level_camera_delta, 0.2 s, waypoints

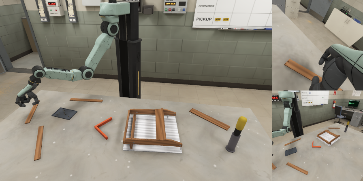R -763 706 946, 7 99 -12, -97 4 -22, 27, tips 22 25 129, 22 88 130, 8 52 90, -14 48 79. Base. Camera 768, -1 53 85, 100 1 0

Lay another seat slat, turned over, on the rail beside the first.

R499515499500500500501t500500500i500500500m500500500r500500500
